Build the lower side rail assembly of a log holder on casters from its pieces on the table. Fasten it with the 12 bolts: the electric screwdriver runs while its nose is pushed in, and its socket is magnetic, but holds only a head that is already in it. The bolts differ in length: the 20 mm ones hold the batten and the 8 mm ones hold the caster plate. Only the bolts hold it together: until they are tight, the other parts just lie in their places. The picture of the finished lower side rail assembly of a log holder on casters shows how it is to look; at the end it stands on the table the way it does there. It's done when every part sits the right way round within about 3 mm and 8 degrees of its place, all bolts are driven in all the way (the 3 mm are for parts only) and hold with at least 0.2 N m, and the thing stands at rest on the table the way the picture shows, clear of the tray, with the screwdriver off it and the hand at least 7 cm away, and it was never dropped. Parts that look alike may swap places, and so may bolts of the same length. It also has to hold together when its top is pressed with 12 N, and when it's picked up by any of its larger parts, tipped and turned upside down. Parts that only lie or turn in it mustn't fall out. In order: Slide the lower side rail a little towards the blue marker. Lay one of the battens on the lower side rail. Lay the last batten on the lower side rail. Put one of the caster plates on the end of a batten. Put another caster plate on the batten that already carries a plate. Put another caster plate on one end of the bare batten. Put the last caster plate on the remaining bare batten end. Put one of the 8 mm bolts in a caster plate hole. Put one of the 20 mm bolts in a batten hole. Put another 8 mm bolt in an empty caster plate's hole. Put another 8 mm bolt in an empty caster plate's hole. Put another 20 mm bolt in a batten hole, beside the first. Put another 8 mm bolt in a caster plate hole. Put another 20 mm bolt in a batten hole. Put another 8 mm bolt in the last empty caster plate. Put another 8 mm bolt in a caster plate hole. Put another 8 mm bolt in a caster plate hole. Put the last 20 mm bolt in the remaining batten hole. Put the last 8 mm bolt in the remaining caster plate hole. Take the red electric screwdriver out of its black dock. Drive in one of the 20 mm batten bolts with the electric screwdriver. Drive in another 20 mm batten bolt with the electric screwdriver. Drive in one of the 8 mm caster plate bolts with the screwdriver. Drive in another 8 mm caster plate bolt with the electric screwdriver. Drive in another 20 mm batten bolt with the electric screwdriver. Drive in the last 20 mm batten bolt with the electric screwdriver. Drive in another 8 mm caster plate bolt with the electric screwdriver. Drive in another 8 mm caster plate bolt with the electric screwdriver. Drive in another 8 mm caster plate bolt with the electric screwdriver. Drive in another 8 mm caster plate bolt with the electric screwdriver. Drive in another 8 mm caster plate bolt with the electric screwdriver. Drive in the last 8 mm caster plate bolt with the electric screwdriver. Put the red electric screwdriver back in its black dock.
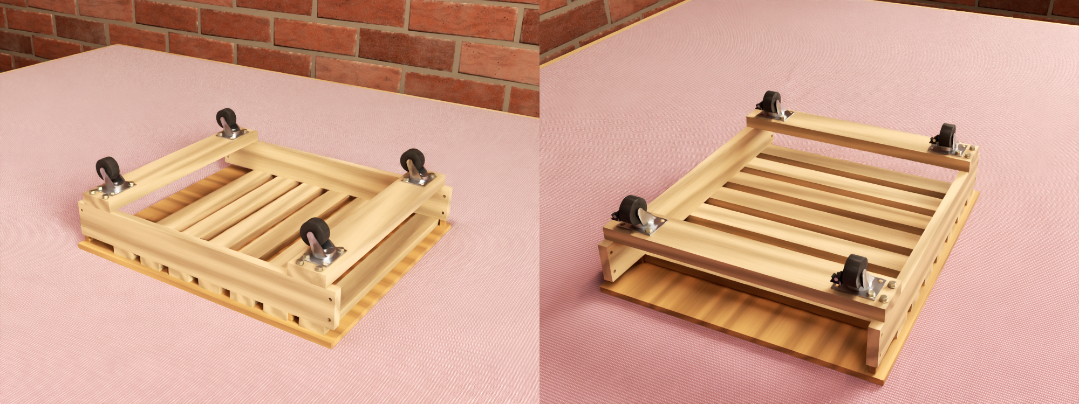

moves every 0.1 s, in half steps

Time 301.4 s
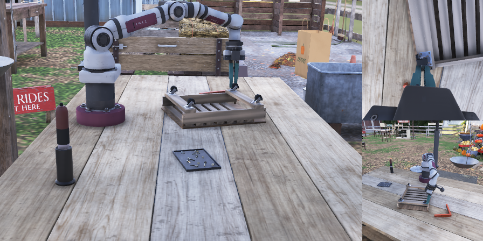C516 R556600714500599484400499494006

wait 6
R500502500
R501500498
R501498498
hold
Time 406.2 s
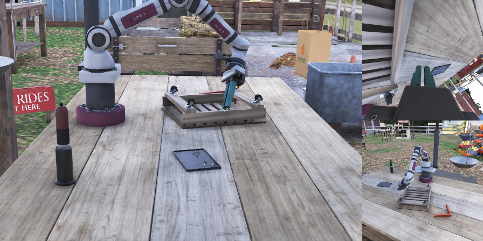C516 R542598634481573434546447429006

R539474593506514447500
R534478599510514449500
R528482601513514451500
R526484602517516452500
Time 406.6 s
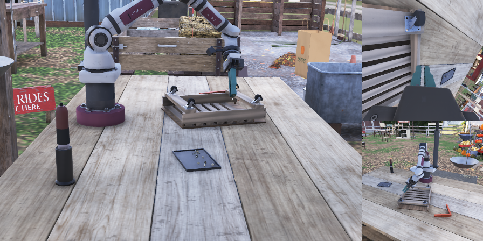C516 R549593652501578438520439423006

R525486604522516455500
R519490607526516457500
R510492612527516458500
R503494611530518461500
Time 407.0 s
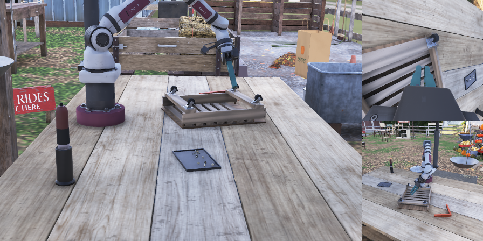C516 R553590677524584451488452413006

R500494609533518465500
R494496608536518468500
R487498607538518472500
R485506599537516476500
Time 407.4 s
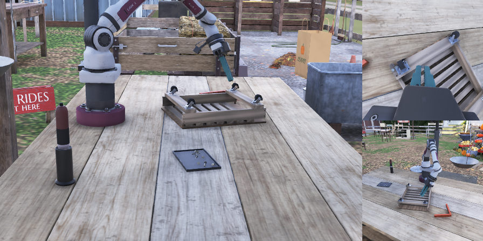C516 R551589700539586467467480408006

R484516586531514482500
R488524561524508487500
R495530529514504494500
R499526506
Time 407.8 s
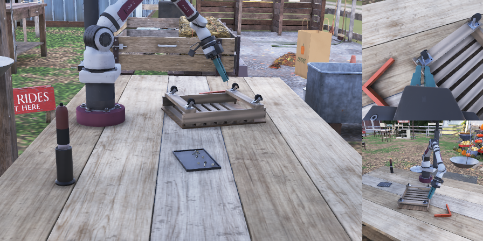C516 R549594713546586478458499409006

hold
R501504498
hold
hold
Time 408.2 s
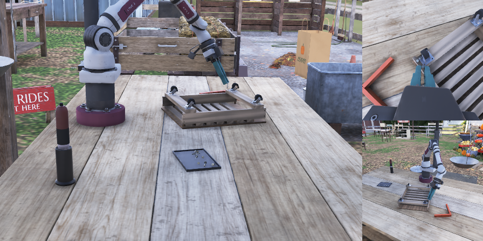C516 R549596713545587479459499409006

hold
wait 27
R502504501
R502506501
R504506500
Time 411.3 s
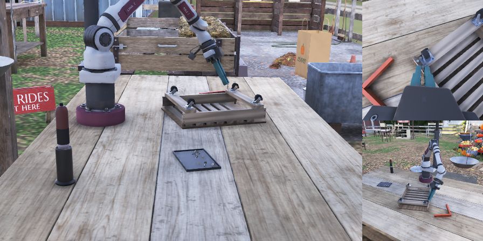C516 R550596713545587479459499409006

R504504500
hold
R500502500
hold
hold
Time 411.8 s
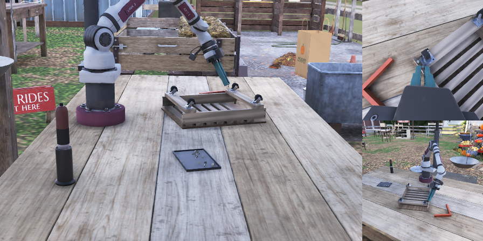C516 R550597713545587479459500409006

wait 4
R500502500
R500506500
R500506500
hold
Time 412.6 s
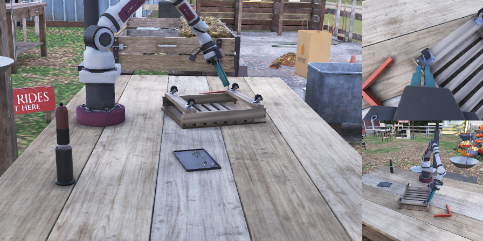C516 R550598713545587479459500409006

hold
hold
hold
hold
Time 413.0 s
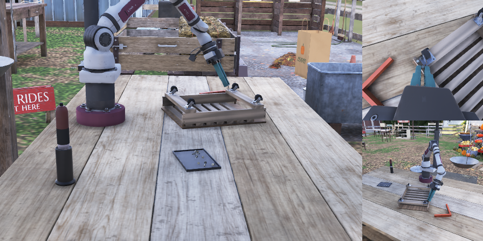C516 R550598713545587479459500409006

hold
R500504500
R500510500
R500512500
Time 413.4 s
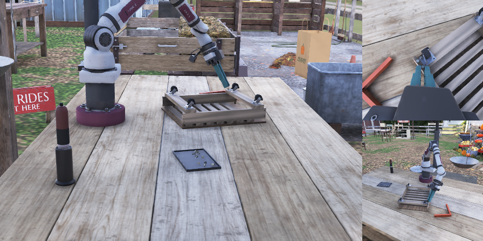C516 R550599713545587479459499409006

R499510502
R497506501
hold
R500500500
